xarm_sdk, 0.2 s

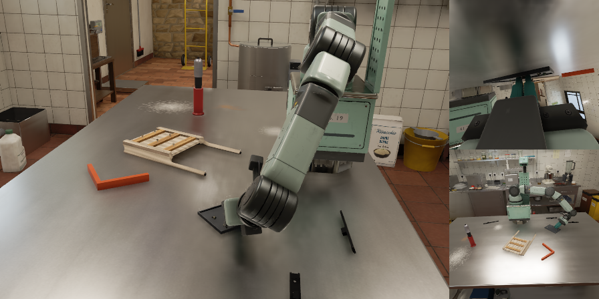R 213 393 21, 28 -78 -57, 94 34 -1, 7. Camera 167 1158 469, 9 -93 -36, -99 -11 3
arm.set_servo_cartesian([213.3, 393.1, 21.4, -179.4, 55.5, 110.3])
arm.set_gripper_position(60)

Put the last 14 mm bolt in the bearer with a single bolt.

arm.set_servo_cartesian([213.5, 392.7, 24.9, -179.4, 55.5, 110.3])
arm.set_gripper_position(33)
